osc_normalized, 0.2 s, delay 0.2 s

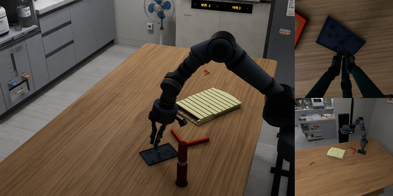R 632 153 62, 24 2 -97, -56 82 -12, 11. Base. Camera 192 1249 945, 34 -80 -49, -92 -39 -2

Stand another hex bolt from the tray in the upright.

[-0.070, -0.265, 0.003, 0.001, 0.047, -0.107, 0.87, 0.000, 0.000, 0.000]
